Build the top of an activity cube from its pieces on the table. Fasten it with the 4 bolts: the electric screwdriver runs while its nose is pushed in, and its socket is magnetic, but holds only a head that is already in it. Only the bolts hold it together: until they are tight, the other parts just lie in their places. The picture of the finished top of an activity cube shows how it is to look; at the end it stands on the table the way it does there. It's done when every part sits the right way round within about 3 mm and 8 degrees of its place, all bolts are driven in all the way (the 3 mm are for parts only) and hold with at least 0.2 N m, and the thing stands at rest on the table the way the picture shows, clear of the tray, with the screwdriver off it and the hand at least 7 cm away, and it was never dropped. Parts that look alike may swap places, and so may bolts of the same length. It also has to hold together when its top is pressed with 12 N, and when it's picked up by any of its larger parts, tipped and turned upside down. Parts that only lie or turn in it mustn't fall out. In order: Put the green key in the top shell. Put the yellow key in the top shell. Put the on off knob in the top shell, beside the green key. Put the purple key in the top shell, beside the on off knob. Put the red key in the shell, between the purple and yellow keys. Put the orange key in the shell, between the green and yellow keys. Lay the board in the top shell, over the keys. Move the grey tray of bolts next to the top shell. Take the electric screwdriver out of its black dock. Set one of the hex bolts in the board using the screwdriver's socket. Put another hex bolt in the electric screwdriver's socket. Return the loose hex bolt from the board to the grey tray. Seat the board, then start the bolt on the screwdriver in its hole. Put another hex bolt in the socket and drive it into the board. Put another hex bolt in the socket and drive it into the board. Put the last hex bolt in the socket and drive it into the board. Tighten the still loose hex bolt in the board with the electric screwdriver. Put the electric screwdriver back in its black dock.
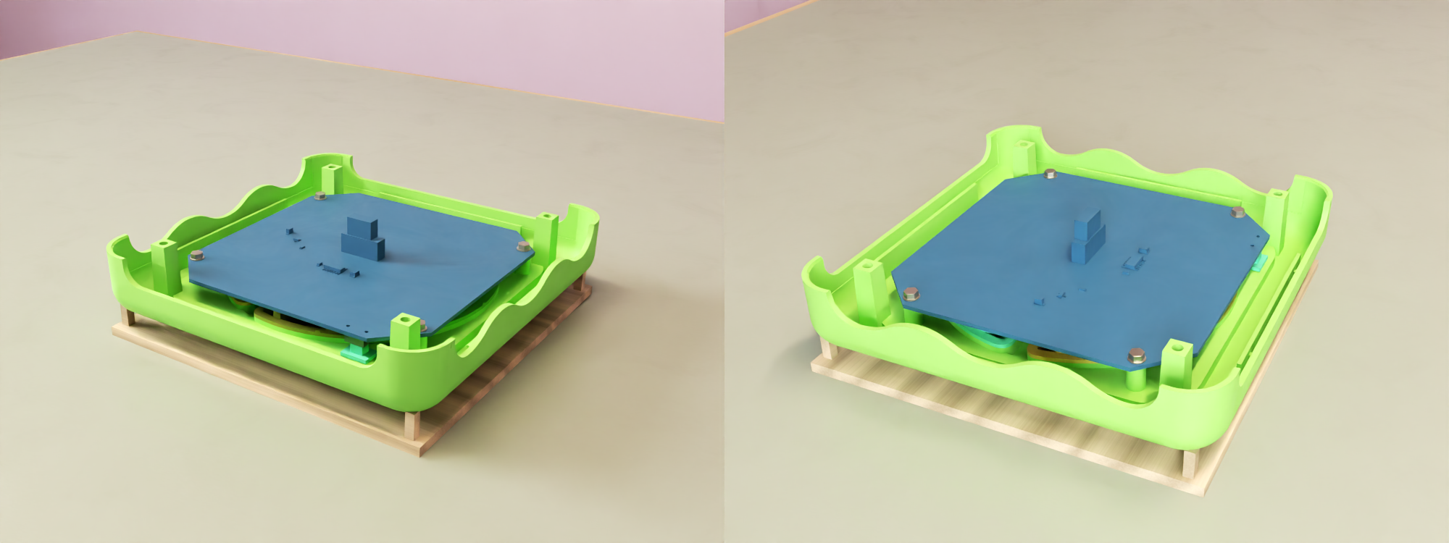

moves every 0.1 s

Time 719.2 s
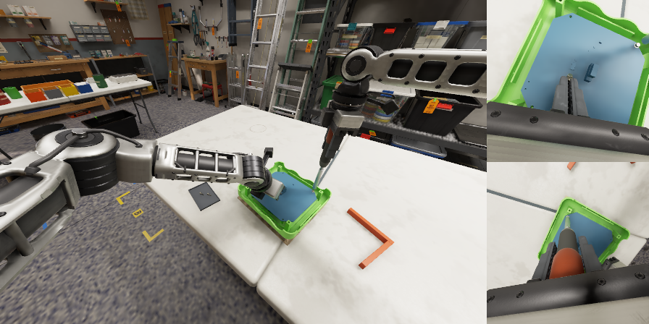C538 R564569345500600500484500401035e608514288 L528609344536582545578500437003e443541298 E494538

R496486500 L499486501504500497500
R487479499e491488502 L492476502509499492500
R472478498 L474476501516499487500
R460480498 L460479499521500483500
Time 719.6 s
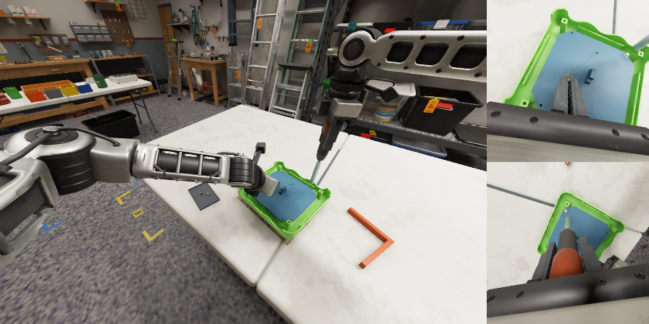C538 R558562344500600500484500401035e604510289 L523601345544570556578501438003e432541296 E494538

R454481498 L454481498522501481500
R454482497 L453483497522500481500
R454482498e468485513 L453483495522500481500
R454482498 L456484495521500483500
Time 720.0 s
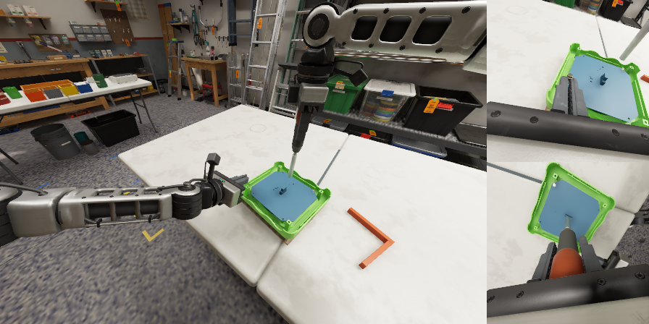C538 R538554343500600500484500401035e591504295 L503593343559534573578499437003e404559279 E494538

R454482498 L465489496516499488500
R454484498 L476494497511499492500
R454483498e459490506
R453482498 L496500500
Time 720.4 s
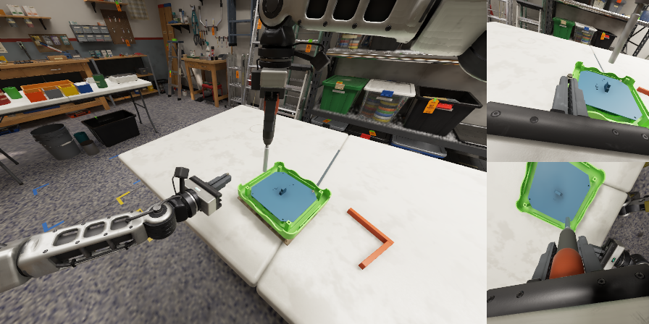C538 R517547342500600500484500401035e574500299 L492590342562513578578500438003e396571264 E494538

R454481498
R455483498
R458488498
R467496498
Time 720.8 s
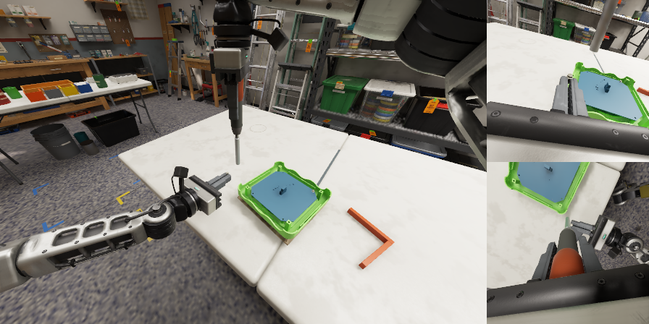C538 R497540341500600500484500401035e554498300 L492589342562513578578500438003e396571264 E494538

R483508499e485502500
R496513500
R501508501
hold
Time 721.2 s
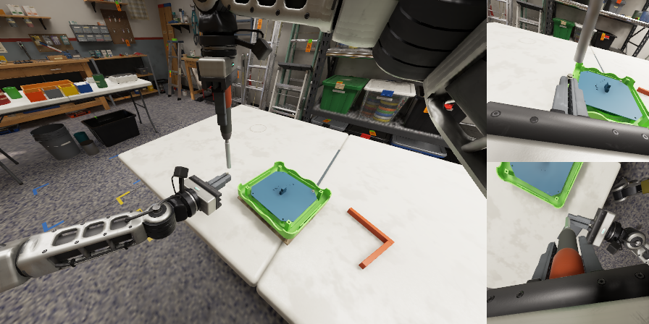C538 R493544341500600500484500401035e551500300 L492590342562513578578500438003e396571264 E494538

R500499500
hold
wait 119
R498504500
R496510500
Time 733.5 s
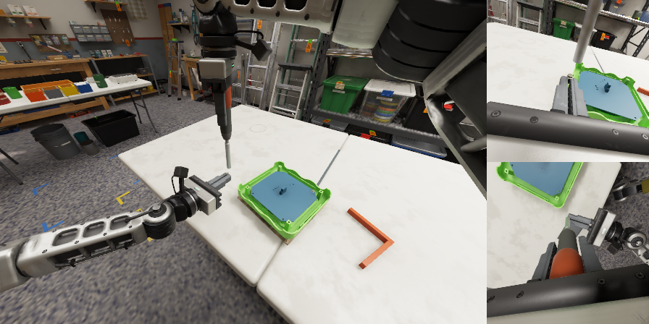C538 R492544341500600500484500401035e551500300 L492590342562513578578500438003e396571264 E494538

R496512500
R497509500
R499506500
R500504499
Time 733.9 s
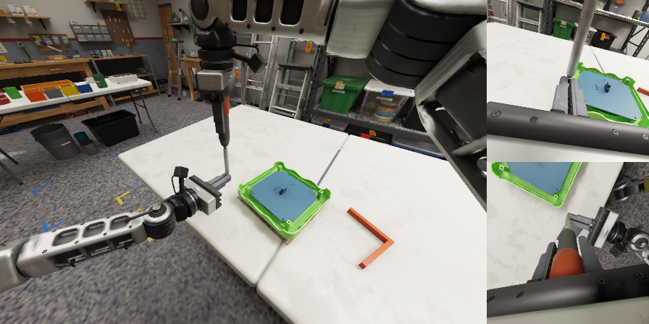C538 R491549341500600500484500401035e551502301 L492590342562513578578500438003e396571264 E494538

R500504500
R500504500
R500505500
R500506500
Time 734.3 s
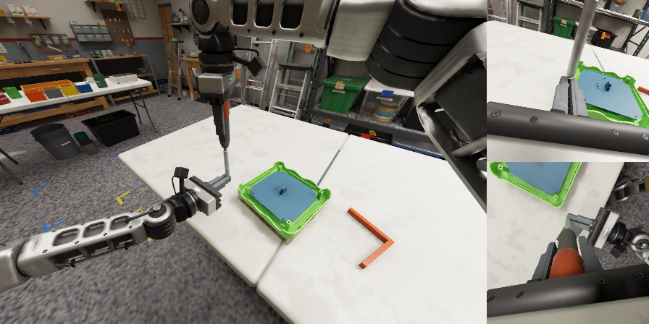C538 R491550341500600500484500401035e551502302 L492590342562514578578500438003e396571264 E494538

R500506500
L501496500501501499508
R500502499 L501496500
R500501499 L500498500501500500500
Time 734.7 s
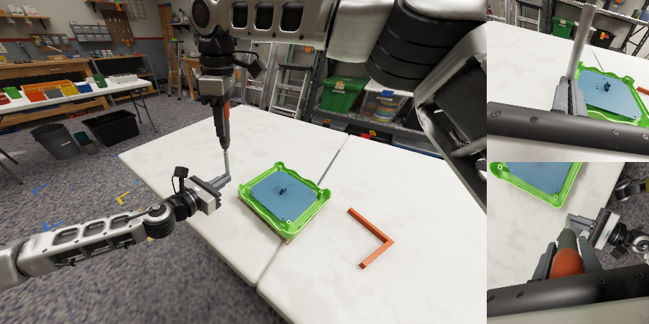C538 R491551341500600500484500401035e551503302 L492590342562513577578500437003e396571264 E494538

R500501499 L500498500
hold
hold
hold
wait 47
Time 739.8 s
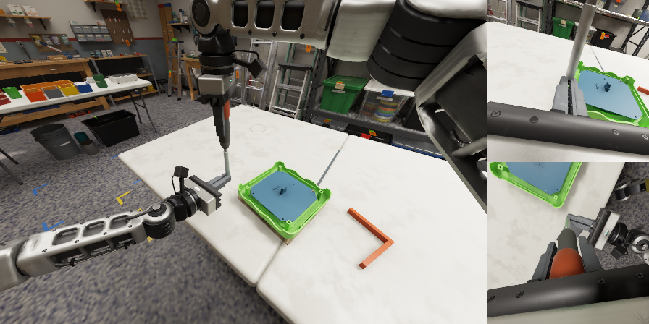C538 R491551341500600500484500401035e551503302 L492590342562513577578500437003e396571264 E494538

R500500500
R500498500
hold
L500500500500500500515
L500501500500500500508
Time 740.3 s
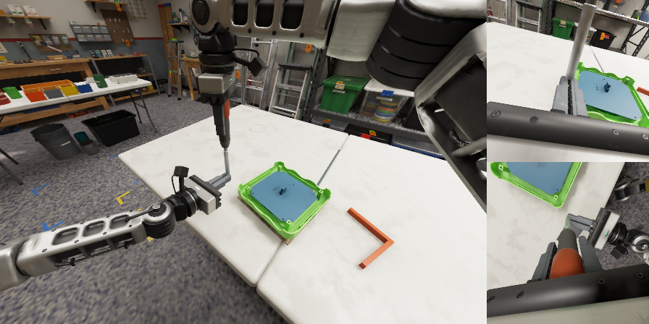C538 R491550341500600500484500401035e551502302 L492589342562513577578500437003e396571264 E494538

hold
hold
hold
hold
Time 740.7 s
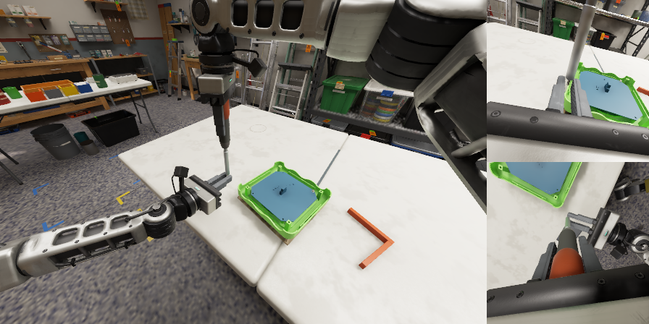C538 R491550341500600500484500401035e551503302 L492590342562513577578500437011e396571264 E494538

R500496500 L498500497
R501488499500499500500 L492498489
R506485499500497500500 L485498484498499500500
R519498500500493500500e519495500 L481500484492497499500
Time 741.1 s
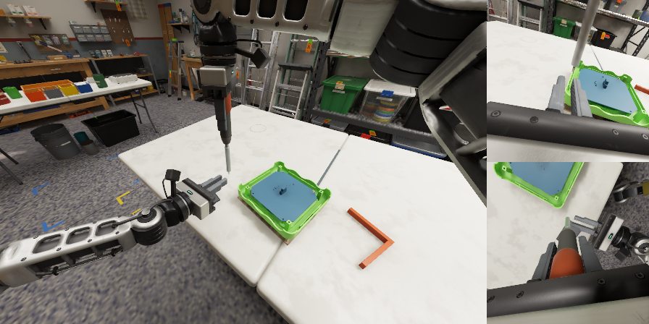C538 R493547341500600500488500401035e552502301 L488589337561515578579498438011e393569260 E494538

R532514502500490500500 L483503490484494497500
R539523502500488500500 L488506501477491497500
R538526502500487499500 L492510509473489497500
R530527501500489499500 L494510512472489496500
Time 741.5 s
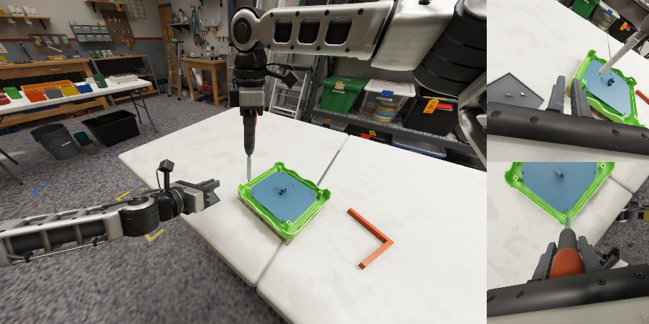C538 R509558342501600500506500400035e568504303 L482592338552539576586475455011e390558264 E494538

R520527500500493500500 L494510511471489496500
R509523500e510508501 L493510510470489497500
R502517500500499500500 L494510510471488497500
R499507500 L494509510472486497500
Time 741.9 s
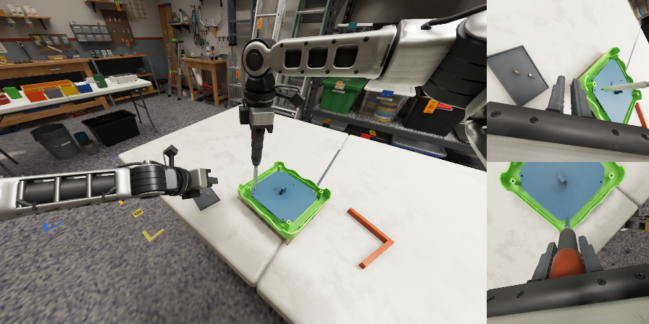C538 R513567342500600501511501401035e574508303 L480596343542567561589457486011e394546273 E494538

L493509509472485498500
L493508509473483500500e519489518
L493508508475482502500
L494508507476481503500
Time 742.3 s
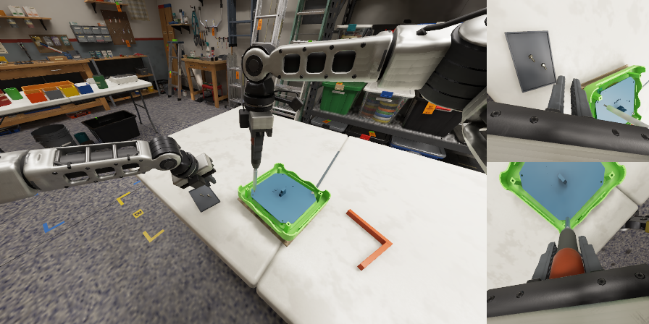C538 R513569342500600501511501401035e573509304 L476602347528587540587459527011e402542282 E494538

L494510507477479504500
L495512505478478505500
L495516502480478507500
L496519500482479508500
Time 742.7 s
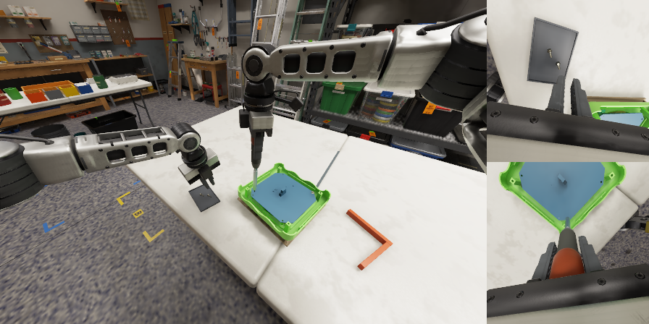C538 R513569342500600501511501401035e574509304 L474608349511598516574481564011e415542290 E494538

L497520498484480509500
L498517497488484507500
L499511497492490505500
L499505499496495503500
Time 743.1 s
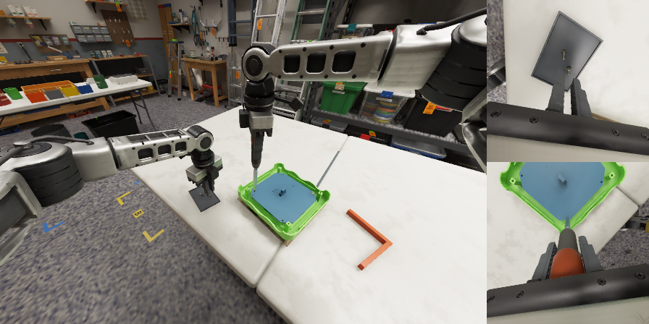C538 R513569342500600501511501401035e574509304 L473614348500600500560500580011e426545294 E494538

hold
hold
hold
hold
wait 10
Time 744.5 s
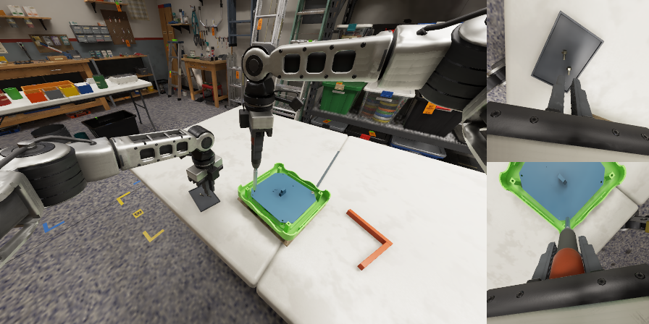C538 R513569342500600501511501401035e574509304 L473614348500600500560500580011e427545294 E494538

hold
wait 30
R500500500 L500501499
R499505499 L499507499500503500500
R497509499 L499513499500505500500
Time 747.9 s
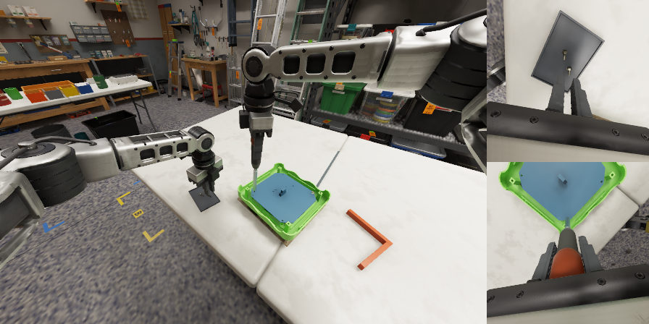C538 R512570342500600501511501401035e573510304 L473616348500600500561500579011e427545294 E494538

R498508500 L500516500500505500500
R499504500 L500515500500504500500
R500503500 L500512500
R500503500 L500508500500501500500
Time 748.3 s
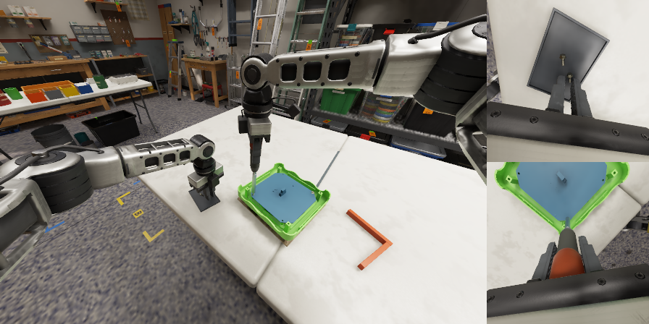C538 R512573342500600501511501401035e573511304 L473622348500600500565501576011e428549294 E494538

L500504500
hold
hold
L500502500500500500497
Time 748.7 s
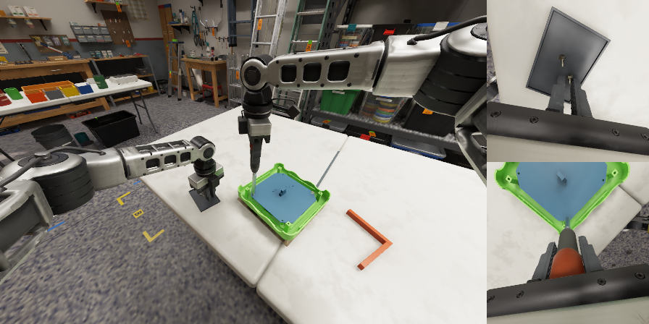C538 R512573342500600501511501401035e573511305 L473623348500600500566500575007e429549294 E494538

hold
L499502500500500500497
hold
hold
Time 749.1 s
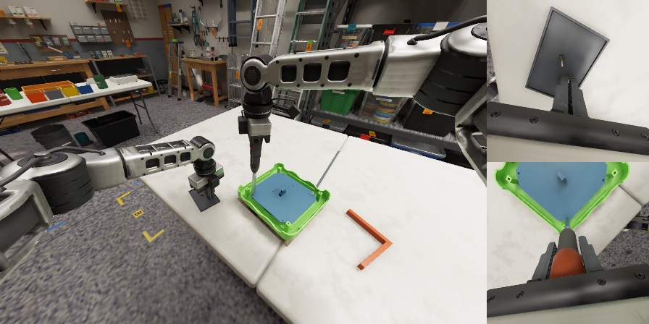C538 R512573342500600501511501401035e573511305 L473623348500600500566500575003e428549294 E494538

hold
hold
L499502499500500500508
hold
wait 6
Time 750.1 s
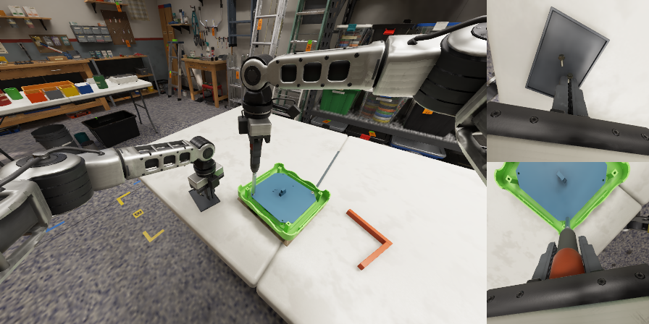C538 R512573342500600501511501401035e573511305 L473623348500600501566499575003e428549294 E494538

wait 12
R499500500
hold
hold
hold
R499500500
R498500499
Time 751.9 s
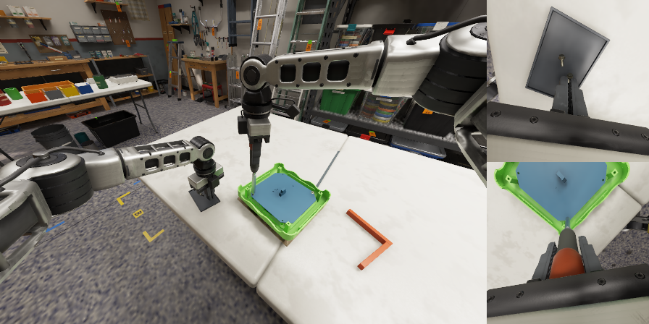C538 R512573342501600501511501401035e573511305 L473623348500600501566500575003e428549294 E494538

R498500499
R498500499
hold
hold
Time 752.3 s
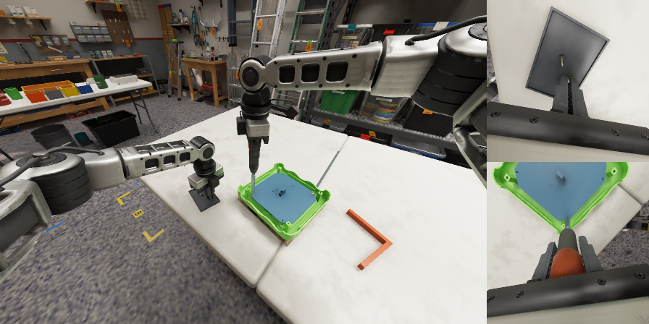C538 R511573342501600501511501401035e572511305 L473623348500600500566500575003e428549294 E494538

R501498501
R502499501
R501500501
hold
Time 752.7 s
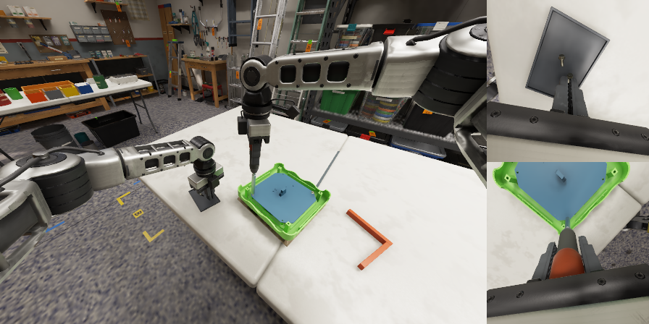C538 R511573342500600501511501401035e573511305 L473623348500600500566500575003e428549294 E494538

hold
hold
hold
hold
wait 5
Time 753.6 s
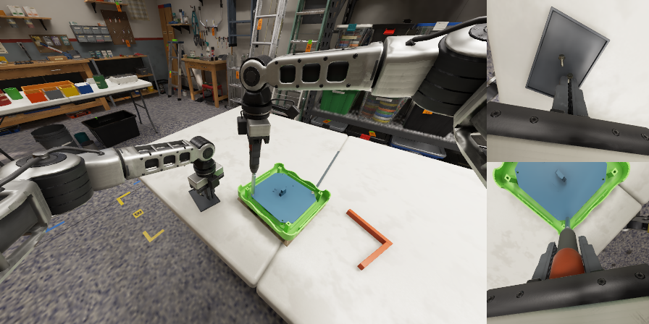C538 R511573342500600501511501401035e573511305 L473623348500600500566500575003e428549294 E494538

hold
hold
hold
hold
hold
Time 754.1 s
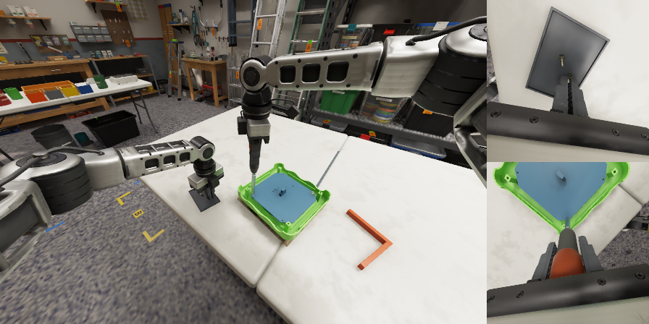C538 R511573342500600501511501401035e573511305 L473623348500600500566500575003e428549294 E494538

R500500500
hold
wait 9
R499500500
R499501500
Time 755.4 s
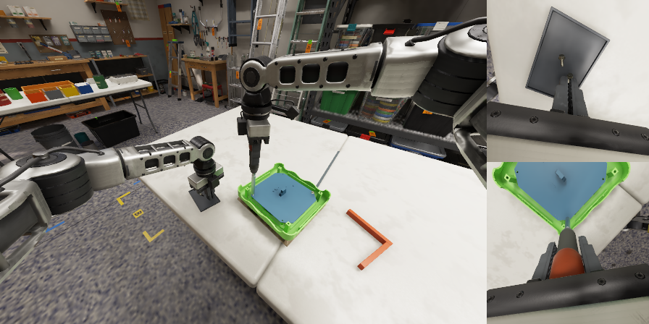C538 R511574342500600501511501401035e573511305 L473623348500600500566500575003e428549294 E494538

R499502500
R500503500
R500502500
hold
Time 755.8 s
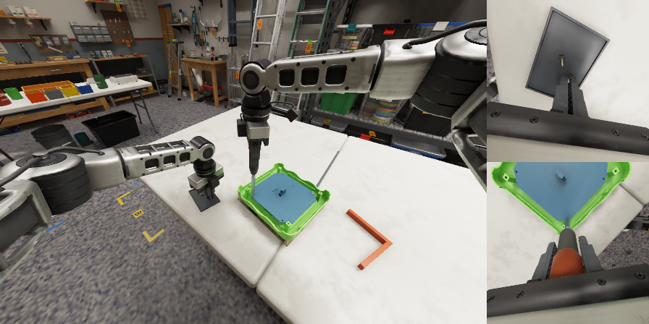C538 R511575342500600501511501401035e573512305 L473623348500600500566500575003e428549294 E494538

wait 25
R500501500 L499497500
R500503500 L499486500
R500504500 L500471499502503499500
R500506500 L503459498504510497500e482477497
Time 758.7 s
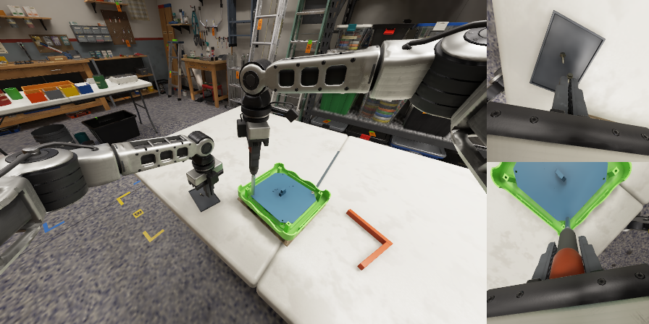C538 R511575342500600501511501401035e573512305 L473616348500600502567498574003e426546294 E494538

R499506500e499502501 L509460491507517496500
L518474476511522496500
L526488465514525495500
R500505500 L529496461514526495500
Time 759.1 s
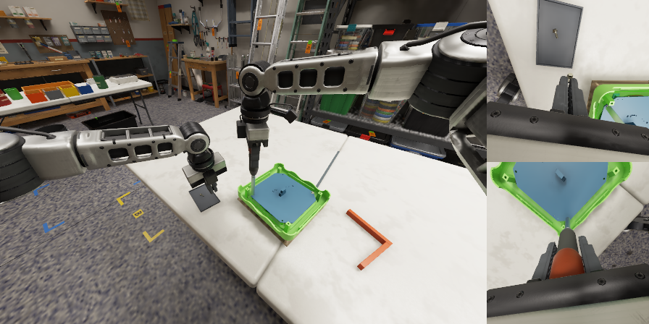C538 R511575342501600501511501401035e572512305 L480604338509598517586484548003e415539291 E494538

L530498460514526496500
R500505500 L530499458514526496500
L533499463515525497500
L539499476517524499500
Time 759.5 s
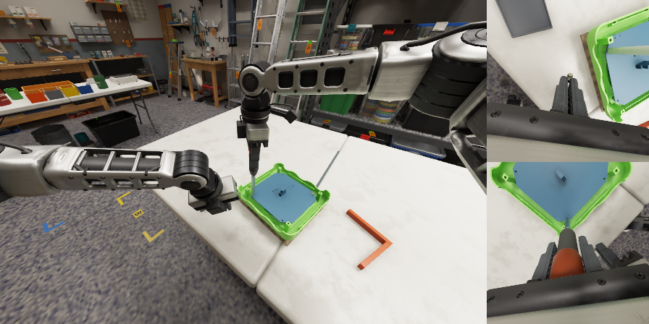C538 R511576342501600501511501401035e572512305 L494603321524592532596473506003e412540288 E494538

R500505500 L544499491519523502500
L549500504520522503500
L552500510520521503500
L553500512520521503500
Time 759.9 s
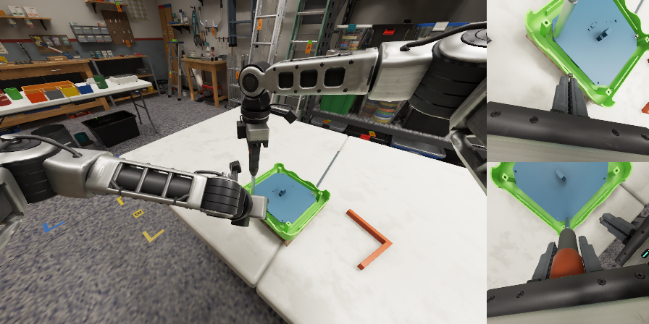C538 R511576342501600501511501401035e572512305 L515603321534581548592481466003e426542295 E494538

R500505500 L551502512520520503500
L549504512519519503500
L540509511515515502500
R500505500 L524517510508508501500
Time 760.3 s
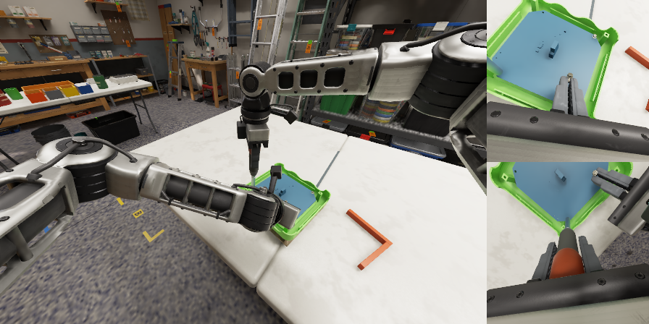C538 R511576342501600501511501401035e572512305 L536605325546568557579498439003e443545298 E494538

L510520508
L502515504501500500500
R500505500 L500508501
hold
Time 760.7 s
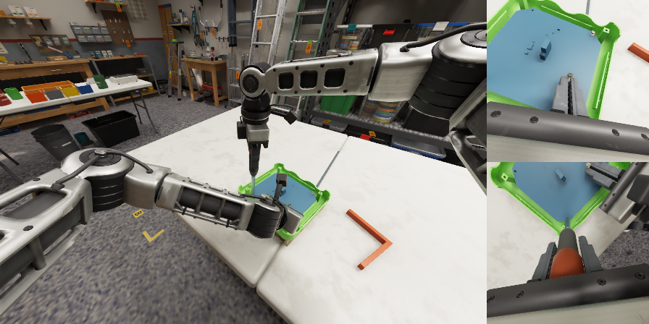C538 R511576342501600501511501401035e573513305 L539611327547566558578500437003e446550297 E494538

hold
hold
R500505500
hold
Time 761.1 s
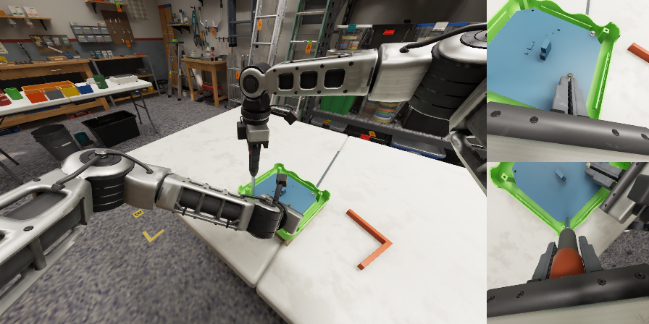C538 R511576342501600501511501401035e573513305 L539611327547566558578500437003e446550297 E494538

hold
R499505500
hold
hold
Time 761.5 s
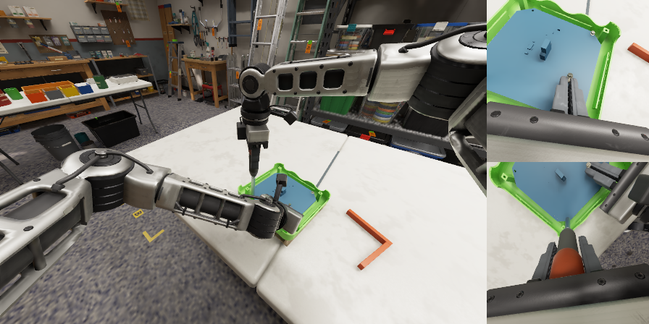C538 R511577342501600501511501401035e572513305 L539611327547566558578500437003e446550297 E494538

hold
hold
hold
hold
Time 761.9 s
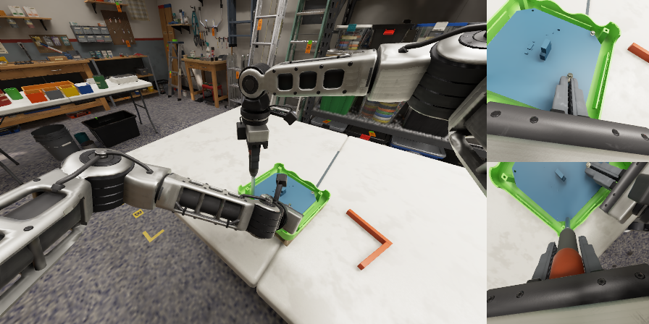C538 R511577342501600501511501401035e572513305 L539611327547566558578500437003e446550297 E494538

R500503500
R500501500
R500500500
hold
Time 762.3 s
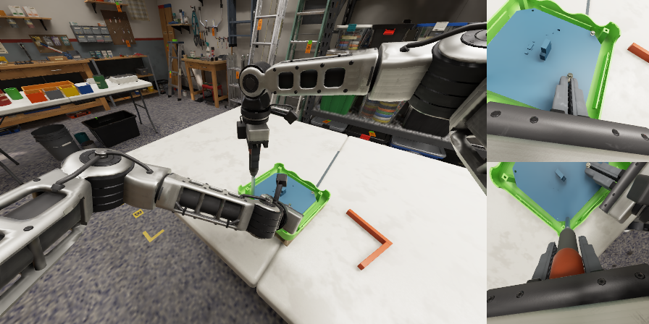C538 R511576342501600501511501401035e573512305 L539611327547566558578500437003e446550297 E494538

hold
hold
hold
hold
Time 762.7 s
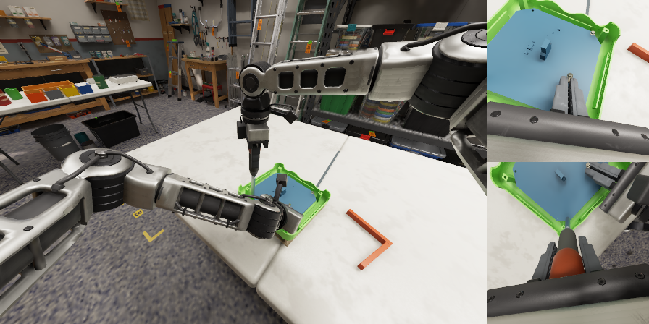C538 R511576342501600501511501401035e573512305 L539611327547566558578500437003e446550297 E494538

hold
hold
hold
hold
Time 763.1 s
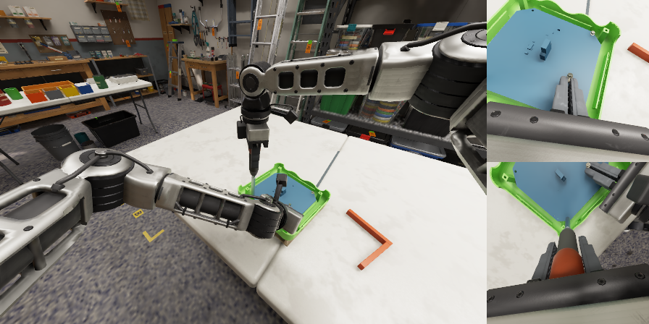C538 R511576342501600501511501401035e573512305 L539611327547566558578500437003e446550297 E494538

hold
hold
hold
hold
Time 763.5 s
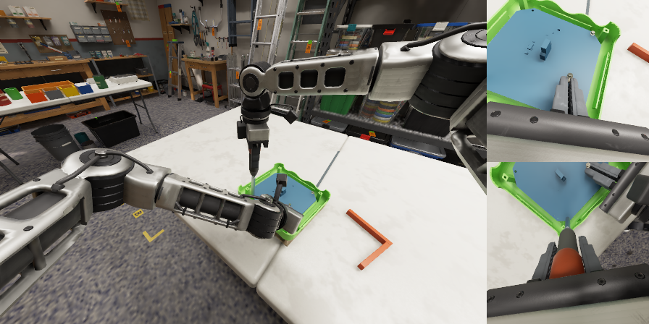C538 R511576342501600501511501401035e573512305 L539611327547566558578500437003e446550297 E494538

hold
hold
R500500500
R500496500
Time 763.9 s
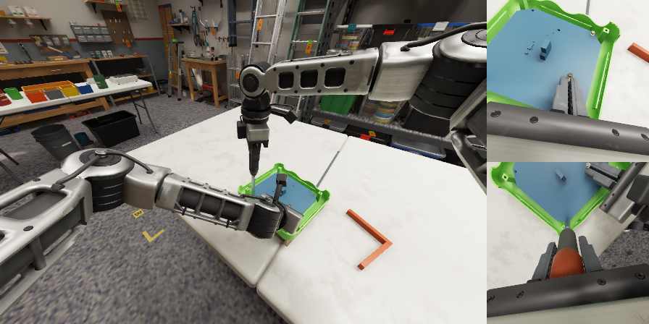C538 R511576342501600501511501401035e573512305 L539611327547566558578500437003e446550297 E494538

R499492500
R499488500
R500489500
hold
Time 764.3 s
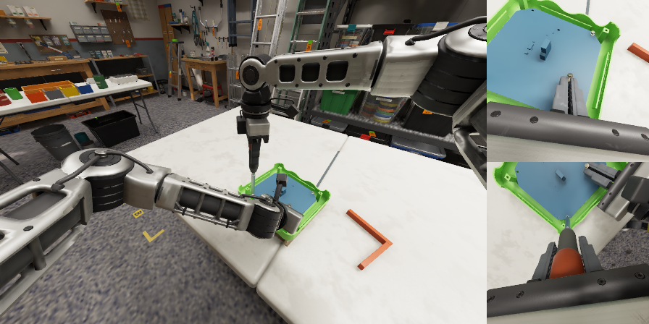C538 R511572342500600501511501401035e573511305 L539610327547566558578500437003e446549297 E494538

R500498500
R500499500
hold
hold
